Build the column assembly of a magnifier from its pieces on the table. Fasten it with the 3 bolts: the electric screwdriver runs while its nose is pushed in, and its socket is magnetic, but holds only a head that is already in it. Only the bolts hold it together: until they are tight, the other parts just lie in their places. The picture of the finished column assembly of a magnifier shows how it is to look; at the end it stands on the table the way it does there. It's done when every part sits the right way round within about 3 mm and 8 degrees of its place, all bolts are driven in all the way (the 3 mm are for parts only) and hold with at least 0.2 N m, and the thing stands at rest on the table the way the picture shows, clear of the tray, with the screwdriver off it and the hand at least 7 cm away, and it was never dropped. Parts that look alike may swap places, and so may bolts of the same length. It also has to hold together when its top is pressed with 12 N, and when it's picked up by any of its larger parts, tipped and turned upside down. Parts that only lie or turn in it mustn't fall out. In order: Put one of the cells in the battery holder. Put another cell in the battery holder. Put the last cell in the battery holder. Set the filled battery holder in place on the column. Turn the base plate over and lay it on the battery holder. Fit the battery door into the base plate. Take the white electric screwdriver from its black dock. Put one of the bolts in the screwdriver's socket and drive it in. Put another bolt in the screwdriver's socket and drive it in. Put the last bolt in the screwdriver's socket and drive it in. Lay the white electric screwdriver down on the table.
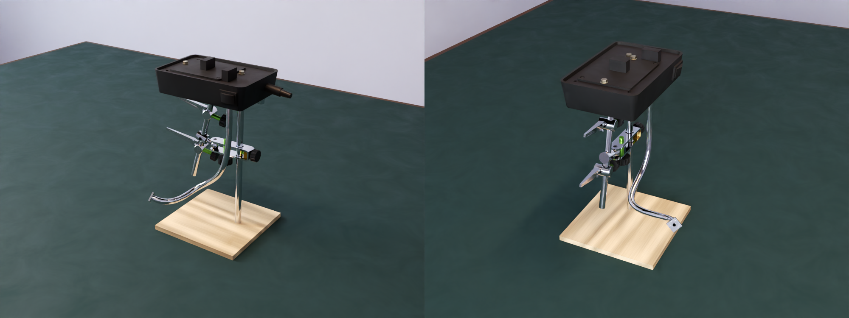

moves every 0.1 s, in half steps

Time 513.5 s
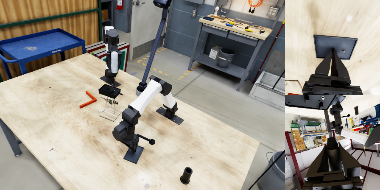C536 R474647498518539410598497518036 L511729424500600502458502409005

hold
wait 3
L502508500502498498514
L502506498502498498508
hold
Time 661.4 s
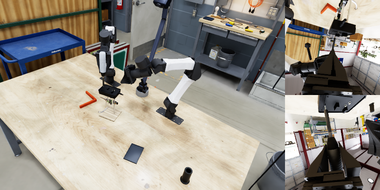C536 R456650503503540408600498502036 L483665500414541529471506404000

hold
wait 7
R501428484
R503434480
R506438477472498497500
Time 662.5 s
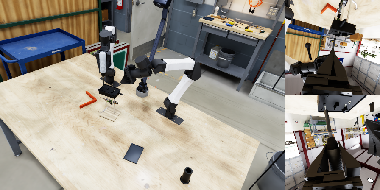C536 R456651502503539408600498502036 L483665500414541529471506404000

R503436480472500497500
R505436485
R498444486476500500500
R498454487478500498500
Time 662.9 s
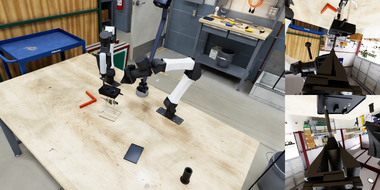C536 R457652502503540408600497502036 L483665500414541529471506404000

R502448488
hold
R500450488
hold
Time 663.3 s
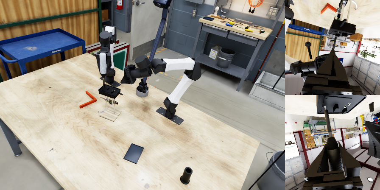C536 R457652502503539408600497502036 L483665500414541529471506404000

R500450488480500499500
hold
R498448489
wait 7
R500448490
R494450489
